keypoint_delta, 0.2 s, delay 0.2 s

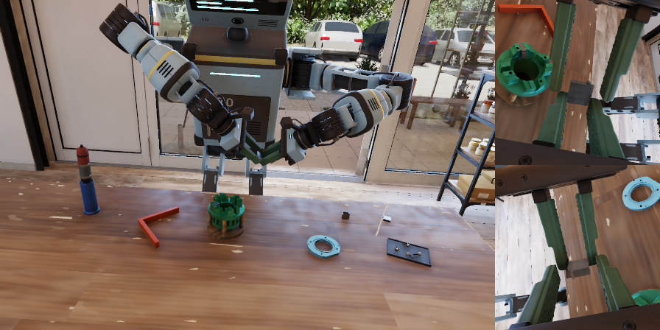R 46 374 845, 68 70 22, -3 33 -94, 41. L 70 386 848, -74 61 28, 7 -35 94, 22. Base. Camera 609, 2 44 90, 100 -5 0

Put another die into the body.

R500500500499512465501488535 L500500500499507480501493520 B500500500
